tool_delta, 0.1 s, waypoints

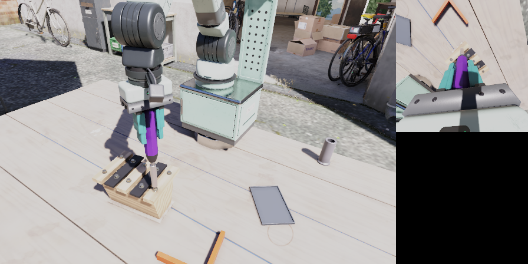R -98 302 467, 0 100 -1, -84 0 -55, 29. Camera 596, 1 53 85, 100 -2 0

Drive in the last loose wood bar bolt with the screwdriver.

R501498504500499500489
